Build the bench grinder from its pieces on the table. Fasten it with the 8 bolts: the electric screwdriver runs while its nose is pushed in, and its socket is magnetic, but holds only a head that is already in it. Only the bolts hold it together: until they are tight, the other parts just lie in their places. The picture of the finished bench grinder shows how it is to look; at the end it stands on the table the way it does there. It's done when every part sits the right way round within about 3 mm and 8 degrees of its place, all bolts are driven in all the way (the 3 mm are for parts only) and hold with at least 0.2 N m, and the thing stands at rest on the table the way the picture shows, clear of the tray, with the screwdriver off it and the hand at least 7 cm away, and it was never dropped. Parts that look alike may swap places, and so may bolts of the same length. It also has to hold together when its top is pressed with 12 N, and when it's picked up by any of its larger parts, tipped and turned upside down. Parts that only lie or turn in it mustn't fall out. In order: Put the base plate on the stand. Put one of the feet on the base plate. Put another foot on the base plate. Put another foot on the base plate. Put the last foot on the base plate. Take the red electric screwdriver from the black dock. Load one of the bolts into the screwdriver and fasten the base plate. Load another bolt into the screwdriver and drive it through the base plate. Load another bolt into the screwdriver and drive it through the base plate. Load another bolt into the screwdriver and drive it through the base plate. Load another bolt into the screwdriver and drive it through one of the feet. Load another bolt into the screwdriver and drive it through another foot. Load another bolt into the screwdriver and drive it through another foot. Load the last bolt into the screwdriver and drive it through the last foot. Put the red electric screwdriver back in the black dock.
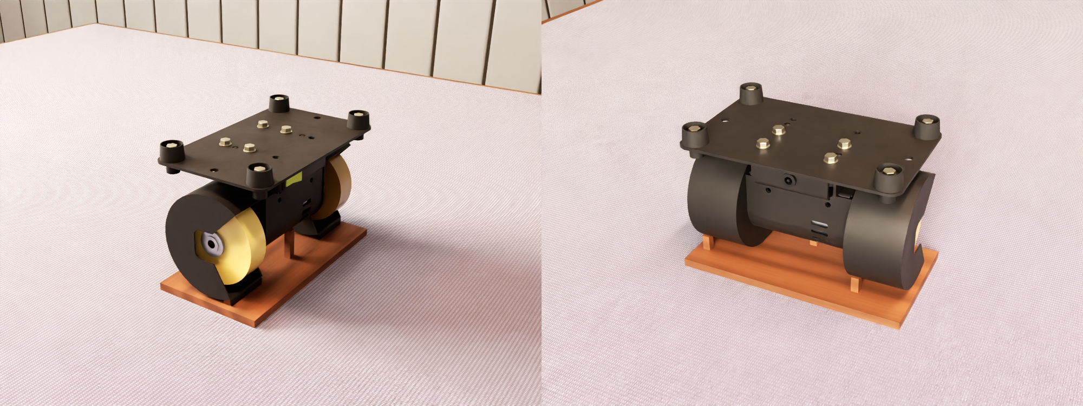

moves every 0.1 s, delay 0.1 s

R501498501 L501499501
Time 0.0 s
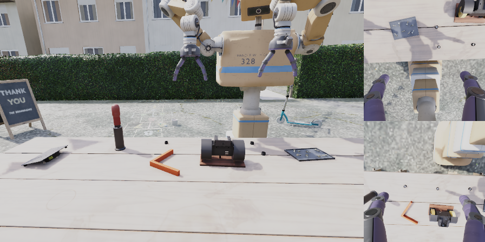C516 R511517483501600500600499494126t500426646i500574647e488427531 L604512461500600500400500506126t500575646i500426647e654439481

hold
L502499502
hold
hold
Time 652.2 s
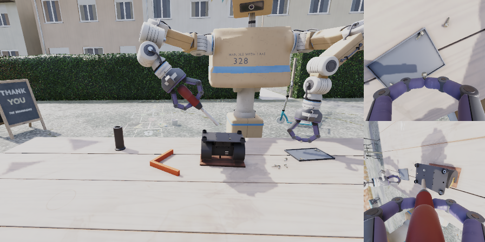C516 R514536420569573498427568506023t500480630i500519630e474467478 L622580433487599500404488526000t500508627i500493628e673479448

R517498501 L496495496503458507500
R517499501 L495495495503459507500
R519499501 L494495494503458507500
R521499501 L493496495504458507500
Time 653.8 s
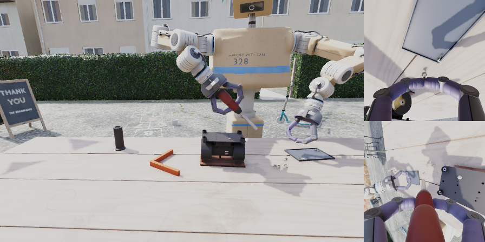C516 R550541417569572499428569505023t500480630i500519630e482474471 L610577423456587478565514425000t500508627i500493628e691502457

R521505502 L493499494516464517500
R521506502 L493499495516464518500
R520504501 L494499495516465517500
R521504501 L493499496516464517500
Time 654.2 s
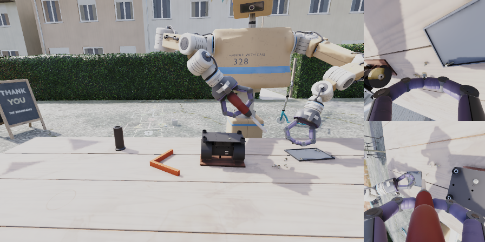C516 R559544417569572499428569505023t500480630i500519630e486477468 L606577420448581473585546475000t500508627i500493628e693510461

R519506501 L492500496517465518500e499516509
R516507502 L493500495518467519500
R515507501 L493499494520467521500
R515507500 L493499496520468521500
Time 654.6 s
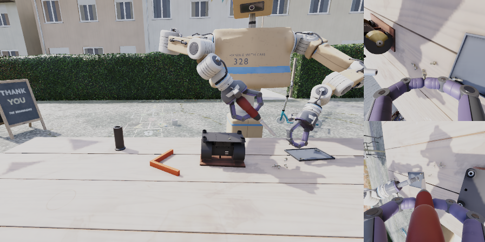C516 R567547417569572499428569505023t500480630i500519630e491479466 L603578417442575467567567533000t500508627i500493628e693517466

R513507500 L493499496520469521500i500516488
R511506500 L494500496520469521500
R509505500 L494500496521469522500
R507504500 L494500496520471522500
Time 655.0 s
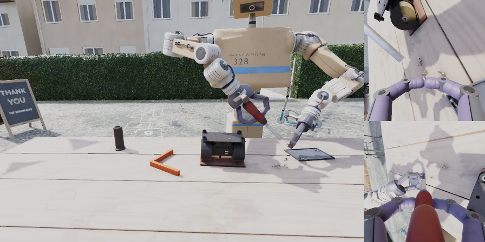C516 R572551416569572499428569505023t500480630i500519630e495482464 L600578414437567461519562576000t500508627i500493628e691525472

R506504501 L494500497519474521500
R505503502 L494500497517478518500e492512509
R502502501 L496500498512484513500
R500500501 L497498499507491508500
